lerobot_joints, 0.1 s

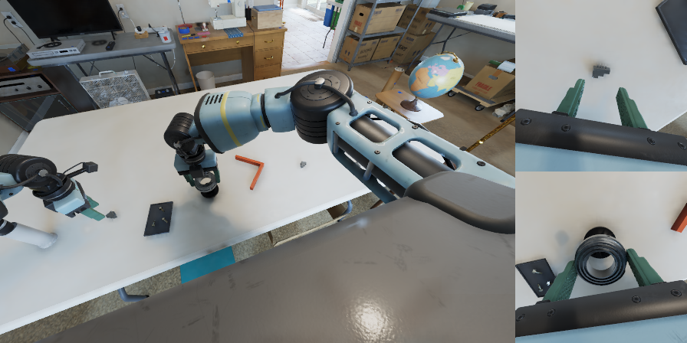R joints 113 0 -110 68 -82 71 76, 533 30 95, 0 0 -100, -17 -98 0, 75. L joints 113 49 -113 78 -85 67 -36, 559 379 67, 0 0 -100, -90 -43 0, 50. Torso joints 435. Base. Head -20 53. Camera 168 -25 577, 56 -21 -80, -34 -94 0
{"right_j1.pos": 113.4, "right_j2.pos": 0.2, "right_j3.pos": -110.3, "right_j4.pos": 67.7, "right_j5.pos": -82.3, "right_j6.pos": 71.4, "right_j7.pos": 76.3, "right_grip.pos": 68, "left_j1.pos": 112.8, "left_j2.pos": 48.9, "left_j3.pos": -113.2, "left_j4.pos": 77.8, "left_j5.pos": -85.5, "left_j6.pos": 66.7, "left_j7.pos": -36.4, "left_grip.pos": 45, "t1.pos": 434.8, "forward.pos": 0.0, "left.pos": 0.0, "turn_left.pos": 0.0, "pan.pos": -20.0, "tilt.pos": 53.1}

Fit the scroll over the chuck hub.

{"right_j1.pos": 111.5, "right_j2.pos": -0.2, "right_j3.pos": -110.8, "right_j4.pos": 65.8, "right_j5.pos": -83.1, "right_j6.pos": 69.9, "right_j7.pos": 77.2, "right_grip.pos": 59, "left_j1.pos": 112.8, "left_j2.pos": 49.0, "left_j3.pos": -113.3, "left_j4.pos": 77.9, "left_j5.pos": -85.5, "left_j6.pos": 66.7, "left_j7.pos": -36.4, "left_grip.pos": 45, "t1.pos": 434.9, "forward.pos": 0.0, "left.pos": 0.0, "turn_left.pos": 0.0, "pan.pos": -20.0, "tilt.pos": 53.1}
